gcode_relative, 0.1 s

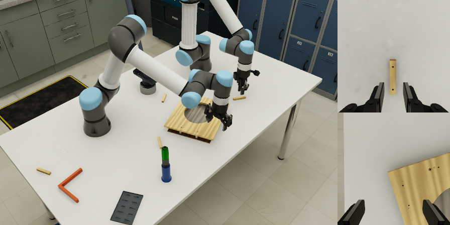R 579 -44 114, -4 -5 -100, -99 -9 5, 85. L 461 324 72, 1 0 -100, 86 -52 1, 31. Camera 1286 -1002 1202, -56 51 -65, 69 72 -3

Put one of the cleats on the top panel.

T1 G91 G1 X11.3 Y-18.9 Z2.6 A-0.4 B0.3 C-3.2 S85.4
T2 G91 G1 X-0.1 Y0.1 Z0.0
